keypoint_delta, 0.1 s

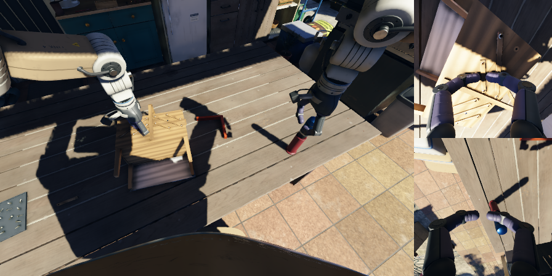R 286 411 328, 0 100 0, -5 0 100, 11, tips 0 -14 130, 0 14 130. L -253 515 391, -6 100 5, -75 -7 66, 9, tips 0 13 130, 0 -12 130. Base. Head 0 55. Camera 661, 0 82 57, 100 0 0

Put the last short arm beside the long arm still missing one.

R500500500500500495500500504t500500500i500500500 L499495501497500502504501496t500500500i500500500 B500500500
